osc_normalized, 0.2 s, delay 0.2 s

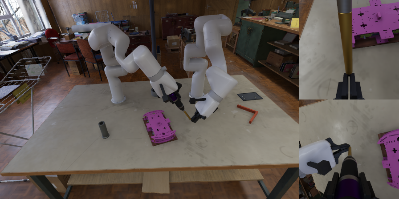R 515 89 294, -7 51 -85, -8 -86 -51, 31. L 499 210 136, 10 -59 -80, -99 -13 -2, 2. Camera 1165 10 724, -83 -6 -55, -2 100 -8

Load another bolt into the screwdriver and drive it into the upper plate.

[-0.001, 0.001, -0.001, 0.029, -0.196, 0.312, 1.00, 0.006, 0.007, 0.002, 0.000, 0.000, 0.000, 1.00]
